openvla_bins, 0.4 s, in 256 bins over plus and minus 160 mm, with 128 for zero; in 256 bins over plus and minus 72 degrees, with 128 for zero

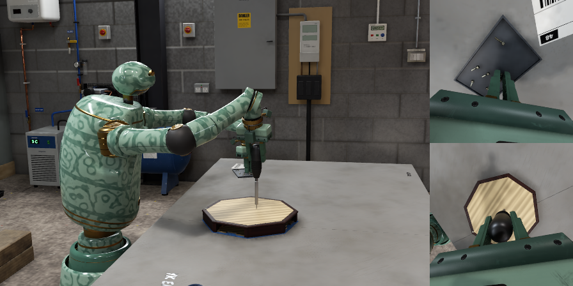R 145 50 1759, 14 90 41, 88 8 -46, 36. L 159 130 2440, 3 98 18, 79 -14 60, 7. Base. Camera 1373, -2 -98 -19

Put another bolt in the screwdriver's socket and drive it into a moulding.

129 131 128 128 128 128 60 128 128 128 128 128 128 20 128 128 128
